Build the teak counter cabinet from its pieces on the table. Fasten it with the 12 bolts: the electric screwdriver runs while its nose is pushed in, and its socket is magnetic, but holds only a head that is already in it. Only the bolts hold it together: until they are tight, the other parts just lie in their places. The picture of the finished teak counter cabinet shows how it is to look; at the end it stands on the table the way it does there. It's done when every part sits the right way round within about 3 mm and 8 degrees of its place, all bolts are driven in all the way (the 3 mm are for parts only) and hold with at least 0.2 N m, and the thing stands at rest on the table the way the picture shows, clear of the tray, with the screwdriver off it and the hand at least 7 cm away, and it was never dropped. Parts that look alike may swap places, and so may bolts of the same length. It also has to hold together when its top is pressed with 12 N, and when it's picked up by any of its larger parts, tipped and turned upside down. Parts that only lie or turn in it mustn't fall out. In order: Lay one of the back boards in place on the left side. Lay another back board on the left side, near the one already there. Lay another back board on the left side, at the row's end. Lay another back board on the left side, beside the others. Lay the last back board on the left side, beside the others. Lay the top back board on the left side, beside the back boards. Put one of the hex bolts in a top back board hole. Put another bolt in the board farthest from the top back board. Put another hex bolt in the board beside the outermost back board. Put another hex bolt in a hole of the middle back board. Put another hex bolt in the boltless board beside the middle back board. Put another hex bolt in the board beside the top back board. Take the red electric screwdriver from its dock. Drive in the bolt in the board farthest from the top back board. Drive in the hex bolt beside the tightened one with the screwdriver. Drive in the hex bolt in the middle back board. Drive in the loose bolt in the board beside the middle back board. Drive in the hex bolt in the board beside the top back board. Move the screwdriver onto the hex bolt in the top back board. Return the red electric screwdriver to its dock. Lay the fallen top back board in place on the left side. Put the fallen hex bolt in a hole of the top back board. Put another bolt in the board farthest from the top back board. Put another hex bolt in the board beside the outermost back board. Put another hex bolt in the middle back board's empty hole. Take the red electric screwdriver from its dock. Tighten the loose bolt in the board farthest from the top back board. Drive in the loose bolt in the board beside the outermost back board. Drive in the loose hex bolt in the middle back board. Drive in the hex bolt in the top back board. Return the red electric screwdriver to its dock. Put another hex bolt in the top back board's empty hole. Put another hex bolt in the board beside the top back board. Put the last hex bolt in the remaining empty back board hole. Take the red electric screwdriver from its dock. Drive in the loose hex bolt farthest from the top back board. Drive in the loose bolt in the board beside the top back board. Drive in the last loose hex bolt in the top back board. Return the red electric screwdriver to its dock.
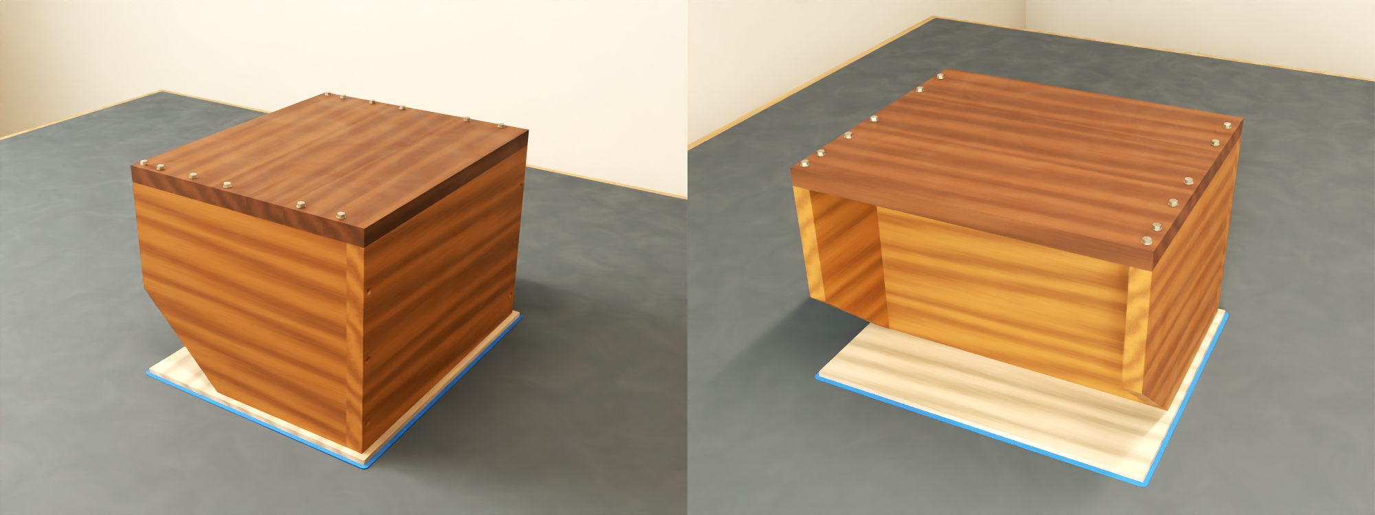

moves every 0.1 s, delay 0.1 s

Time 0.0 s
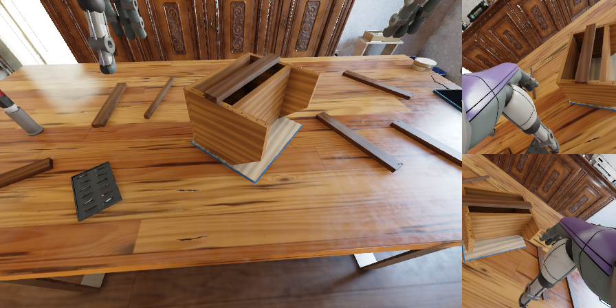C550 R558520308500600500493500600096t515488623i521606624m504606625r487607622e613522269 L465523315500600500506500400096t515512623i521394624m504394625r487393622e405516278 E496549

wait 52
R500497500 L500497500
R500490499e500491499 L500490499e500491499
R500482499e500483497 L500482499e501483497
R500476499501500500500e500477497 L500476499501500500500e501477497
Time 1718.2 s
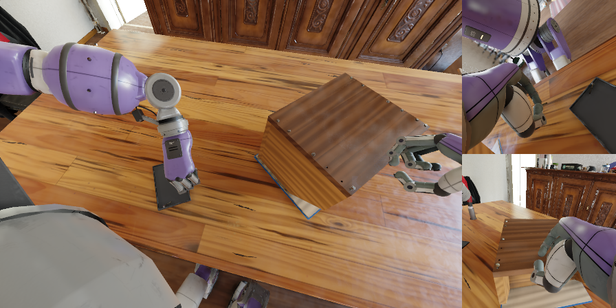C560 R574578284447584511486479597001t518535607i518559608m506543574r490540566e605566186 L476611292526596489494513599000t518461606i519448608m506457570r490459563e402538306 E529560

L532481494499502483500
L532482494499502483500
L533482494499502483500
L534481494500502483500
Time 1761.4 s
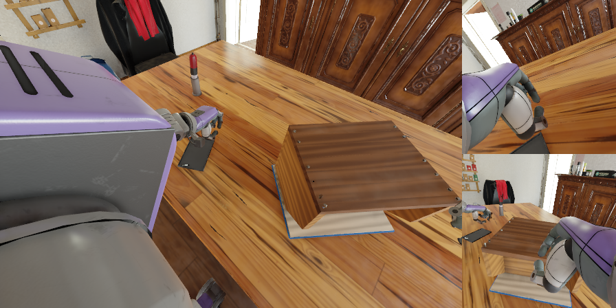C553 R584574267451584523506477597001t518535607i518559608m506543574r490540566e593570167 L487612356529593523465533412001t518465606i518441608m506457574r490460566e408583276 E544552

L463522486486487502500
L462522484486487502500
L461523482485487502500
L460524481485486503500
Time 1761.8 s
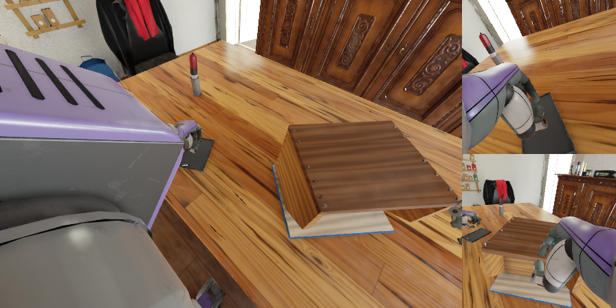C553 R584574267451584523506477597001t518535607i518559608m506543574r490540566e593570167 L470622349525597507483512402001t518465606i518441608m506457574r490460566e404581267 E544552

L462522483486487503500
L467518486488489502500
L478512490492493502500
L488507494495496502500
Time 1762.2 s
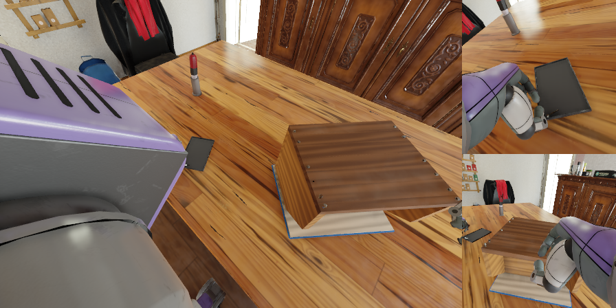C553 R584574267451584523506477597001t518535607i518559608m506543574r490540566e593570167 L455631342522597493500493400001t518465606i518441608m506457574r490460566e401578259 E544552

L495503498498498501500
hold
hold
hold
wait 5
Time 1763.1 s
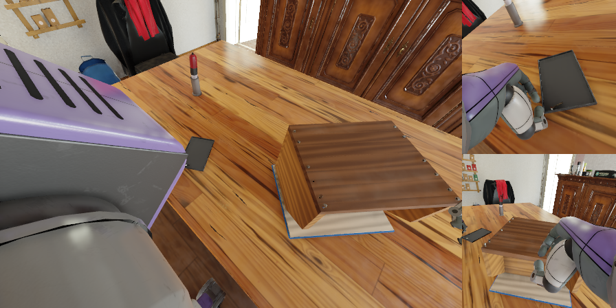C553 R584574267451584523506478597001t518535607i518559608m506543574r490540566e593570167 L453632341521597491503490401001t518465606i518441608m506457574r490460566e401578258 E544552

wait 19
Lt500502501i500498500
L503502499500499500500
L507505498500498500500
L509508498500498500500
L509509498500498500500
L506507499500498500500
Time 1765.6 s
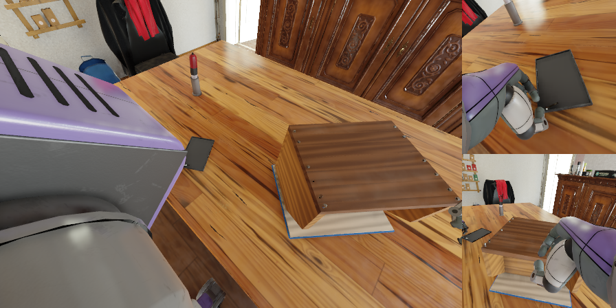C553 R584574267451584523506478597001t518535607i518559608m506543574r490540566e593570167 L455634340521597491505490401004t518467607i518439608m506457574r490460566e403580258 E544552

L502506499
L500505500
L500505500
L500504500
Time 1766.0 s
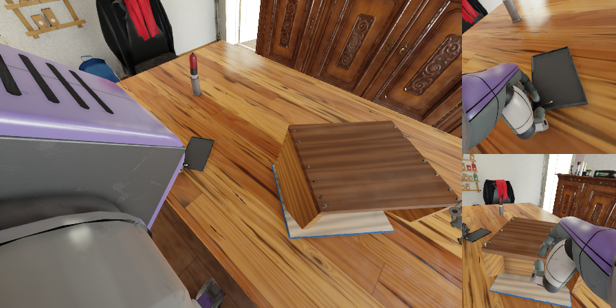C553 R584574267451584523506478597001t518535607i518559608m506543574r490540566e593570167 L457637340522597492507490401004t518467607i518439608m506457574r490460566e405582257 E544552

L500503500
hold
L499502499
Li499499501
hold
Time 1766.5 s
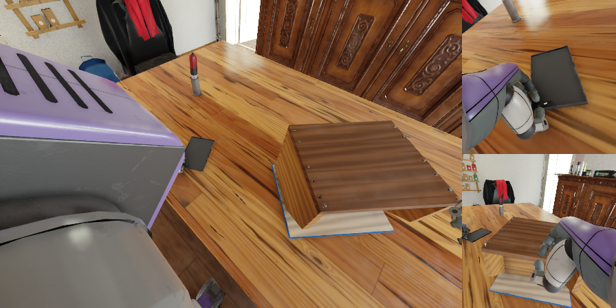C553 R584574267451584523506478597001t518535607i518559608m506543574r490540566e593570167 L457638340522597492507491401004t518467607i519440607m506457574r490460566e405583257 E544552

hold
Lt500499499i499500500
Lt500495499i500505500
Lt500495500
Lt500496500i501505500
Lt500502500i501505500
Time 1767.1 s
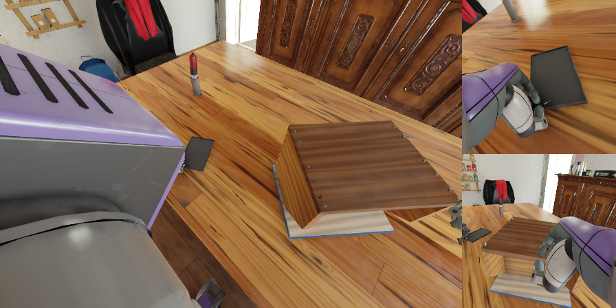C553 R584574267451584523506478597001t518535607i518559608m506543574r490540566e593570167 L457638340522597492507490401000t518465607i518443608m506457574r490460566e405583257 E544552

Li501505500
Lt500501499i500501499
Lt500497499i500501499m500500498r500500498
L500500500m500500497r500500497
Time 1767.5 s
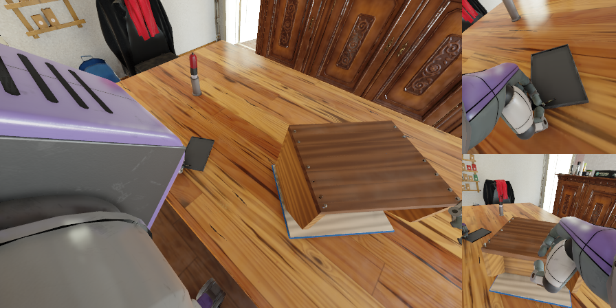C553 R584574267451584523506478597001t518535607i518559608m506543574r490540566e593570167 L457638340522597492507490401000t518466606i519447607m506457574r490460566e405583257 E544552

Lm500500497r500500497
Lm500500497r500499498
Lr500499498
hold
hold
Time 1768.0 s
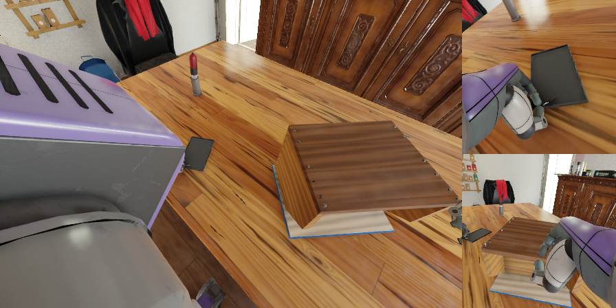C553 R584574267451584523506477597001t518535607i518559608m506543574r490540566e593570167 L457638340522597492507490401000t518465606i519448607m506457570r490459562e405583257 E544552

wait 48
L500499500
L500499501500504500500
L500499501500508500500t500498500i500501500
L500499501500510500500
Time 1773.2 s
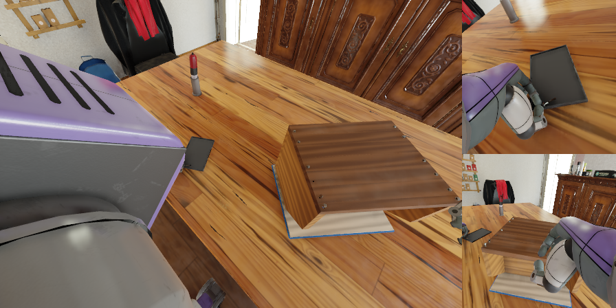C553 R584574267451584523506478597001t518535607i518559608m506543574r490540566e593570167 L457638340521597491503490401000t518464606i519448607m506457570r490459561e404582258 E544552

L500499501500511500500
L501500502500513500500t500498499i500501500
L501500502500513500500t500497499
L501500502500512500500
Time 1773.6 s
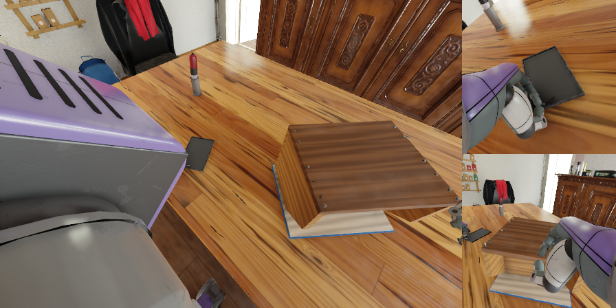C553 R584574267451584523506477597001t518535607i518559608m506543574r490540566e593570167 L457638340519597487485490402000t517464607i519449607m506457570r490459561e400576262 E544552

L501500502500510500500m500499500
L501501503500507500500
L501501503
L502501503
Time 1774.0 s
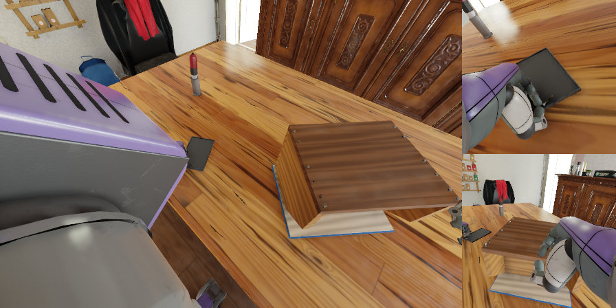C553 R584574267451584523506477597001t518535607i518559608m506543574r490540566e593570167 L457638340517597485473490404000t517466608i519449607m506456569r490459561e397571267 E544552

L504501503
L505501504
L506501504
L507501505
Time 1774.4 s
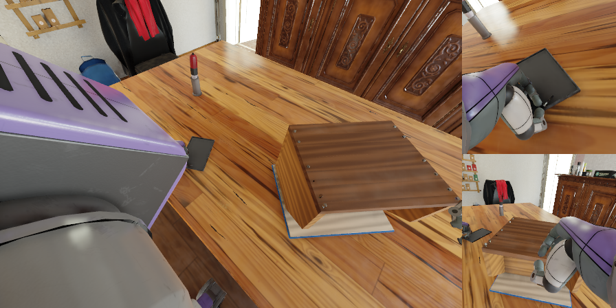C553 R584574267451584523506477597001t518535607i518559608m506543574r490540566e594570167 L458638341517597485473490404000t516467608i519449607m506456569r490459561e397572268 E544552

L507501505
L506501505
L506501505
L506501505
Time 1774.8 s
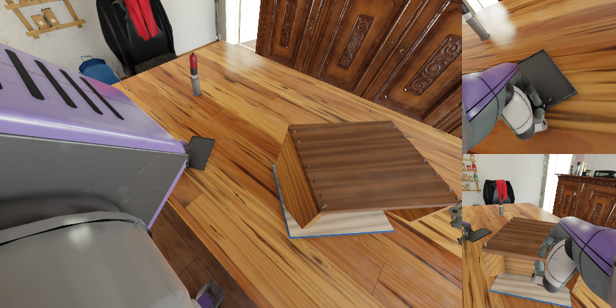C553 R584574267451584523506477597001t518535607i518559608m506543574r490540566e593570167 L460638342517597485473490404000t516467609i519449607m506456569r490459561e398573269 E544552

L505501504
hold
hold
hold
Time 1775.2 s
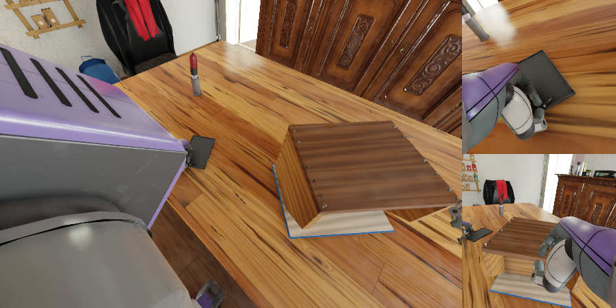C553 R584574267451584523506477597001t518535607i518559608m506543574r490540566e594570167 L461638342517597485473490404000t516467608i519449607m506456569r490459561e399573270 E544552

hold
hold
hold
hold
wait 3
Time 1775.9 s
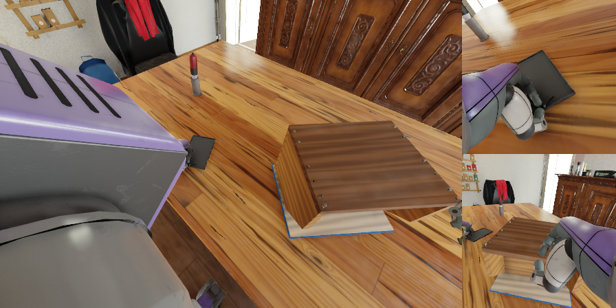C553 R584574267451584523506477597001t518535607i518559608m506543574r490540566e593570167 L462638342517597485473490404000t516467608i519449607m506456569r490459561e399573270 E544552

hold
hold
hold
hold
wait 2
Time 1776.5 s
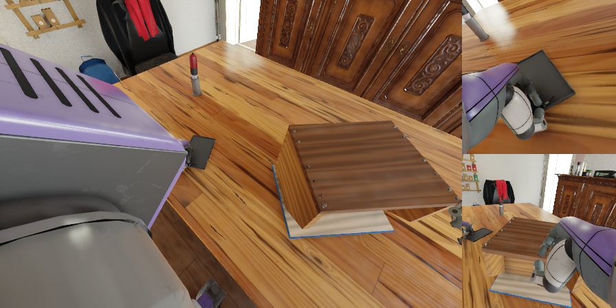C553 R584574267451584523506477597001t518535607i518559608m506543574r490540566e593570167 L462638342517597485473490404000t516467608i519449607m506456569r490459561e399573270 E544552

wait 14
Lt502495497i500498500m500500501r500500501
L502501501t501497498i499494501m500500502r500501503
L501499500t502499498i499491501m500501504r500501504
L501498498t501499498
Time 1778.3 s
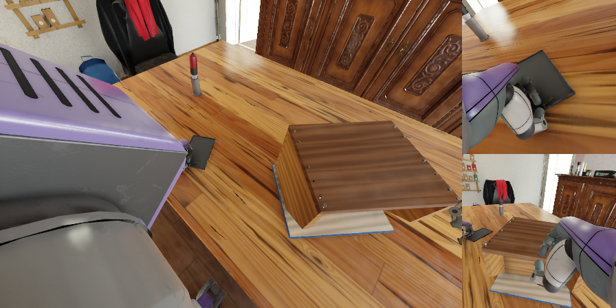C553 R584574267451584523506477597001t518535607i518559608m506543574r490540566e593570167 L462638342517597485473490404001t516467608i519446608m507456571r490459563e399574270 E544552

L500495498t501499498m500500502r500500502
L499494498500498500500m500499501
L498493498501494500500
L497493499501489499500
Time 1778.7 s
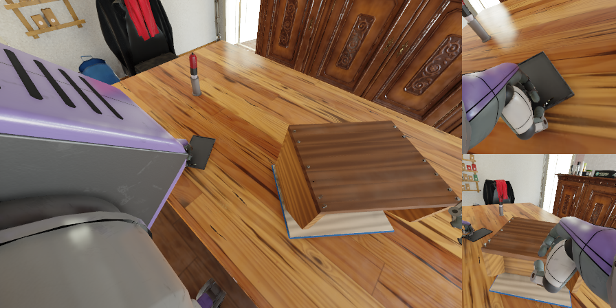C553 R584574267451584523506478597001t518535607i518559608m506543574r490540566e593570167 L461636341518597486475491404003t518466606i518440608m507456574r490460566e398573268 E544552

L497495499501486499500
L497496498502484500500
L497497497502484500500
L497497498502485500500
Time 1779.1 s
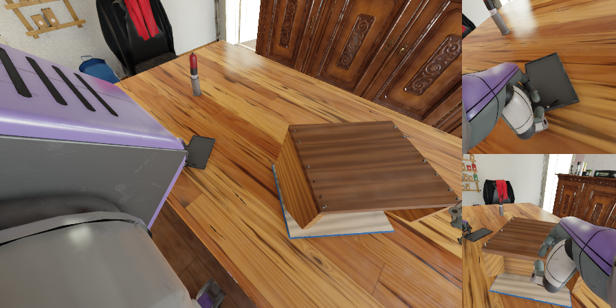C553 R584574267451584523506478597001t518535607i518559608m506543574r490540566e593570167 L460633340521598492496493400003t518466606i518440608m507456574r490460566e402579261 E544552

L497498499502488500500
L499499499501492500500
L499500499
hold
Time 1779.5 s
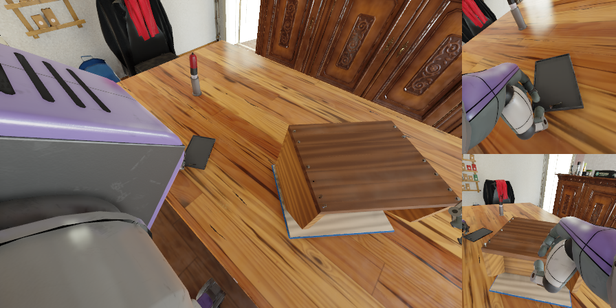C553 R584574267451584523506478597001t518535607i518559608m506543574r490540566e593570167 L459633340522598498512495401003t518466606i518440608m507456574r490460566e407584255 E544552

hold
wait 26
L502500501
L506501501501500500500
L510503502502501501500
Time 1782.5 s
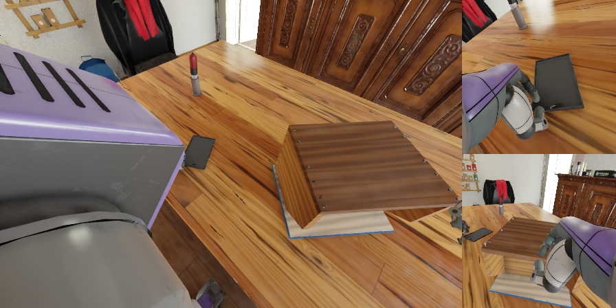C553 R584574267451584523506478597001t518535607i518559608m506543574r490540566e593570167 L459633340522598498512495401003t518466606i518440608m507456574r490460566e407584255 E544552

L514504503503502501500
L515505503503503500500
L512506503503502500500
L507506502
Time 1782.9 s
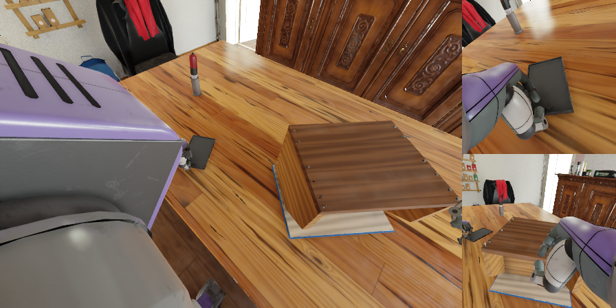C553 R584574267451584523506478597001t518535607i518559608m506543574r490540566e593570167 L465634341521598501509499400003t518466606i518440608m507456574r490460566e410587256 E544552

L503505501
L501504500
L500503500
hold
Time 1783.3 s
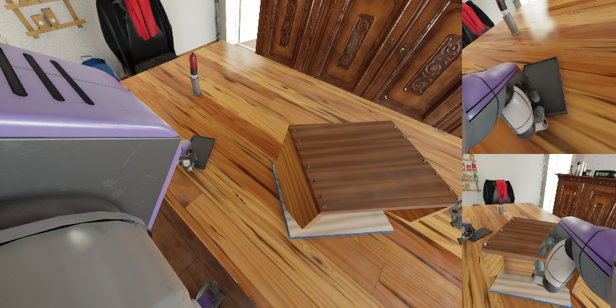C553 R584574267451584523506478597001t518535607i518559608m506543574r490540566e593570167 L467637342521598502509500400003t518466606i518440608m507456574r490460566e412589256 E544552

hold
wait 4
L500501500
L500502500
L500502499
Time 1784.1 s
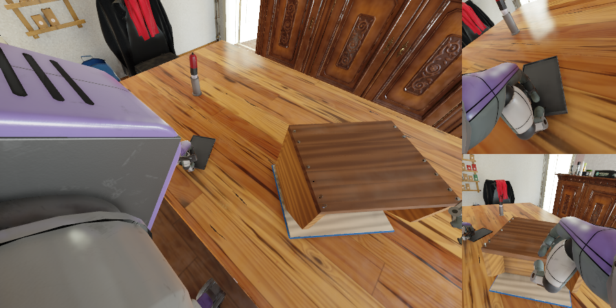C553 R584574267451584523506478597001t518535607i518559608m506543574r490540566e593570167 L467637342521598502509500400003t518466606i518440608m507456574r490460566e412589256 E544552

L499502499
L499502500
L500502500
Lt499500501
hold
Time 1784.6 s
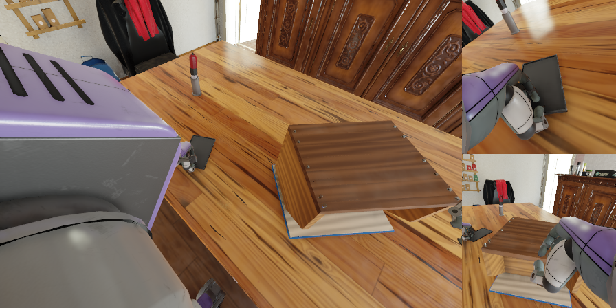C553 R584574267451584523506478597001t518535607i518559608m506543574r490540566e593570167 L467638342521598502509500400003t518466606i518440608m507456574r490460566e412589256 E544552

hold
hold
hold
Lt500501502
hold
hold
hold
hold
Lt499502502
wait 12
Lt500502501
hold
hold
hold
Lt500502502
hold
hold
hold
L500502500
L500502501501500500500
L500502502
L499502502501500500500
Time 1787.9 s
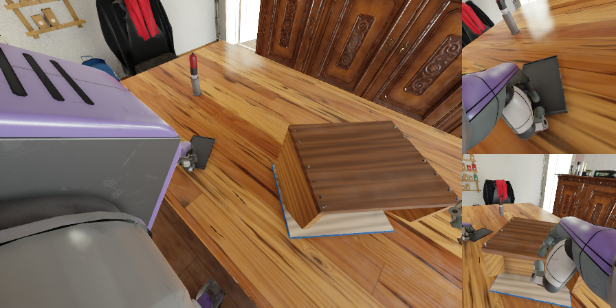C553 R584574267451584523506477597001t518535607i518559608m506543574r490540566e593570167 L467637342521598503509501400004t518467607i518440608m507456574r490460566e412589256 E544552

L499502503502500500500
L500503504502500500500
L500503504502500501500t499500501
L499503504503500501500
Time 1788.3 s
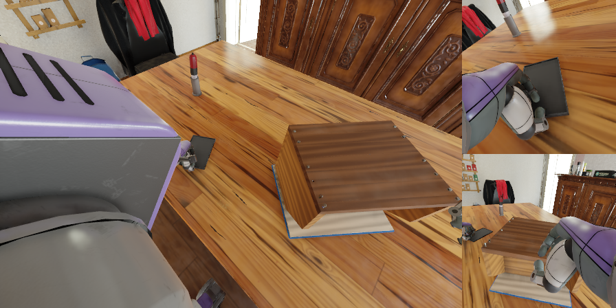C553 R584574267451584523506477597001t518535607i518559608m506543574r490540566e593570167 L466637343521598505509503400005t518468607i518440608m507456574r490460566e413590256 E544552

L499503504t499499500
L500502504
L500502505501500500500
L500501505
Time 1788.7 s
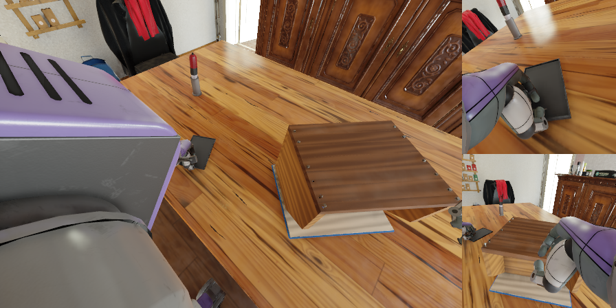C553 R584574267451584523506478597001t518535607i518559608m506543574r490540566e593570167 L466638345520598507509506401004t517467607i518440608m507456574r490460566e413590256 E544552

L499501505
L500501505501500500500
L500500504t500499499
L500500502
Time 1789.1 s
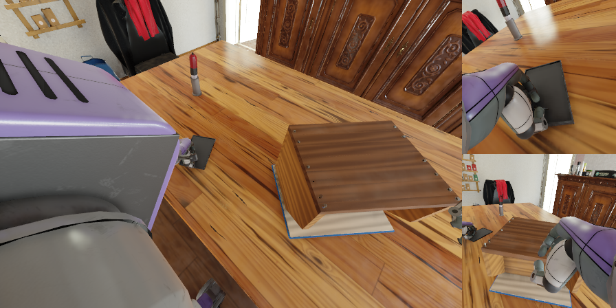C553 R584574267451584523506478597001t518535607i518559608m506543574r490540566e593570167 L466638347520598508509507401004t517467607i518440608m507456574r490460566e414591257 E544552

hold
hold
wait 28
L500498500
L500496501500501500500i500501499
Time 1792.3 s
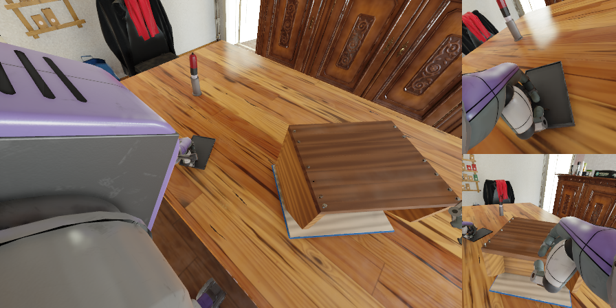C553 R584574267451584523506478597001t518535607i518559608m506543574r490540566e593570167 L466638348520598509509507401003t517466606i518440608m507456574r490460566e414591257 E544552

L499493501500503500500t501499500i500503499m500500498r500500498e490492507
L498492501499507500500m500500497r500500497
L497494502498512500500i500500501m500500501r500500501
L497496503498516501500i500499500r500500502
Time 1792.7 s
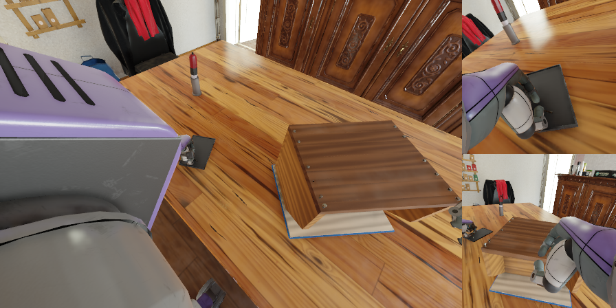C553 R584574267451584523506478597001t518535607i518559608m506543574r490540566e593570167 L466635348521598506501506400001t518465606i518442607m507456572r490460564e410587260 E544552

L496497504498519501500
L495497504497520500500
L495497503497520500500
L496497503497520501500
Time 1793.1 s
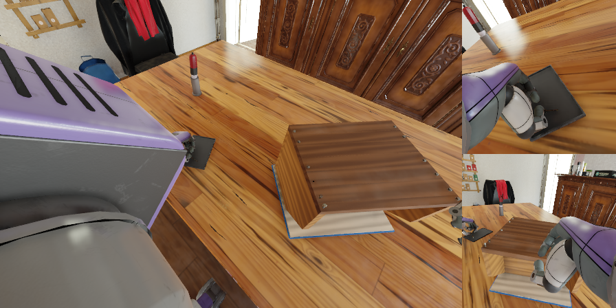C553 R584574267451584523506477597001t518535607i518559608m506543574r490540566e593570167 L464634349520598497472502404001t518465606i518441607m507456574r490460566e399574271 E544552

L496498504497520501500
L496498503497518500500
L498498502498513500500
L499499501499507500500
